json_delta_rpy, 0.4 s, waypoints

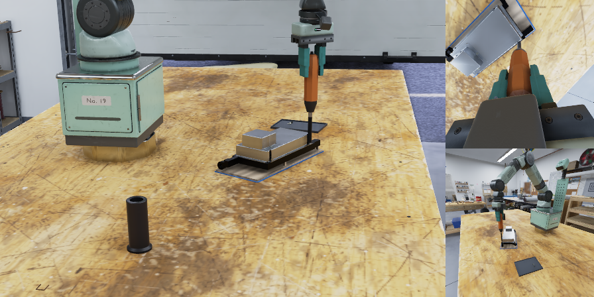R 517 17 227, -1 0 -100, 82 58 0, 32. Camera 637 -1728 570, -19 94 -30, 98 19 -2

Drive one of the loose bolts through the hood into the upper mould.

{"arm": {"position": {"x": -2.5, "y": -1.0, "z": 0.0}, "rotation": {"roll": 0.0, "pitch": 0.1, "yaw": 0.0}, "grip": 0.00}}
